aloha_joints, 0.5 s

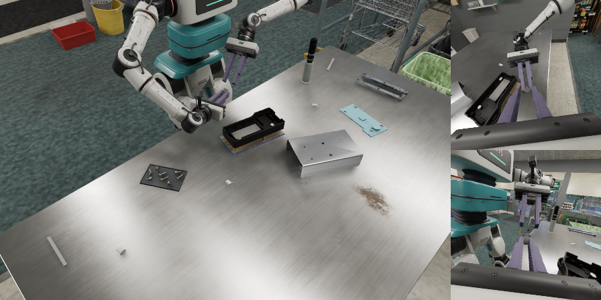R joints 71 55 -106 75 -9 83 58, 382 -169 892, -34 93 -16, 94 34 -1, 13. L joints 88 25 -102 125 43 -41 50, 371 -128 936, 27 -73 -63, -94 -33 -2, 32. Torso joints 340. Base. Camera 1236 -992 1745, -51 50 -70, 69 72 1
[1.535, 0.437, -1.779, 2.186, 0.750, -0.710, 0.875, 0.25, 1.244, 0.968, -1.851, 1.317, -0.165, 1.448, 1.010, 0.10, 0.340, 0.000, 0.000, 0.000]

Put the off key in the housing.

[1.499, 0.359, -1.783, 2.119, 0.721, -0.732, 0.882, 0.25, 1.244, 0.969, -1.851, 1.318, -0.165, 1.448, 1.010, 0.07, 0.340, 0.000, 0.000, 0.000]
